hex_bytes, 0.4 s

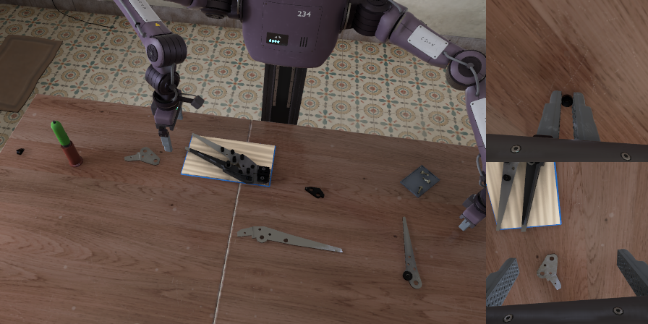R -191 915 759, 0 100 1, -16 1 -99, 110. L 704 1143 581, 0 100 0, -81 0 -59, 12. Base. Camera 1170, 1 81 58, 100 -1 0

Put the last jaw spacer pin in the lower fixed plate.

8008008008008008000007FA7F9692800800800FFF800800800
